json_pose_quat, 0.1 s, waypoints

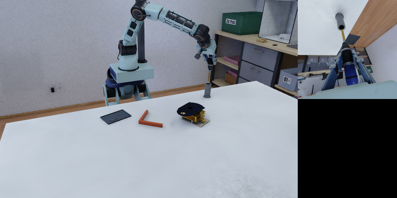R 386 431 245, -41 57 -71, -81 -58 0, 34. Base. Camera 1581 -430 663, -85 32 -43, 35 93 -1
{"arm": {"position": [0.386, 0.431, 0.245], "rotation": [0.174, -0.823, 0.424, 0.337], "gripper": 0.034}, "base": [0.000, 0.000, 0.000]}

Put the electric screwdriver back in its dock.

{"arm": {"position": [0.386, 0.430, 0.244], "rotation": [0.176, -0.820, 0.430, 0.334], "gripper": 0.021}, "base": [0.000, 0.000, 0.001]}
